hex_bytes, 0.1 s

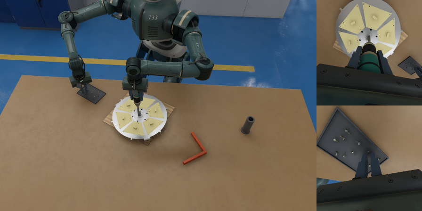R -433 1151 987, -1 100 -1, -92 -1 -40, 9. L -104 971 788, 0 100 -1, -99 0 16, 36. Base. Camera 1173, 0 80 61, 100 0 0

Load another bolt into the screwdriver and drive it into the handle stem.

800800800800800800E978027FC807800800800CBF800800800
